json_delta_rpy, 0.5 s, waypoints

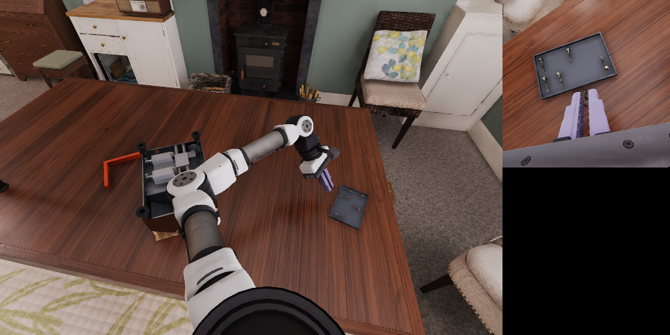R 747 -143 71, -26 -55 -79, -91 43 0, 8. Base. Head 11 48. Camera 247 15 673, 66 13 -74, 19 -98 0

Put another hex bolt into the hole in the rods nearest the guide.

{"arm": {"position": {"x": 13.1, "y": 160.1, "z": 91.2}, "rotation": {"roll": 15.8, "pitch": -6.5, "yaw": -3.3}, "grip": 0.00}, "base": {"forward": 0.0, "left": -0.1, "turn_left": 0.0}}
